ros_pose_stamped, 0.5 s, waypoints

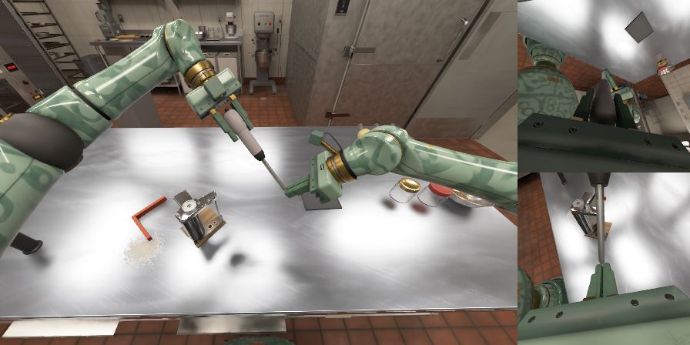R 444 -83 244, 13 67 -73, 98 -21 -2, 2. L 515 40 377, -37 -59 -71, 56 -76 33, 35. Base. Head 0 44. Camera 159 0 589, 72 0 -70, 0 -100 0
right_pose: {position: {x: 0.4438, y: -0.0825, z: 0.2438}, orientation: {x: -0.727, y: -0.580, z: -0.281, w: 0.239}}
right_gripper: {position: 0.0018}
left_pose: {position: {x: 0.5152, y: 0.0404, z: 0.3774}, orientation: {x: 0.896, y: 0.233, z: -0.276, w: 0.258}}
left_gripper: {position: 0.0348}
base: {forward: 0.0000, left: 0.0000, turn_left: 0.000}
head: {pan: -0.001, tilt: 0.772}

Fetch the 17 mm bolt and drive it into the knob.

right_pose: {position: {x: 0.4454, y: -0.0823, z: 0.2457}, orientation: {x: -0.756, y: -0.538, z: -0.268, w: 0.258}}
right_gripper: {position: 0.0003}
left_pose: {position: {x: 0.5142, y: 0.0401, z: 0.3772}, orientation: {x: 0.895, y: 0.232, z: -0.279, w: 0.258}}
left_gripper: {position: 0.0250}
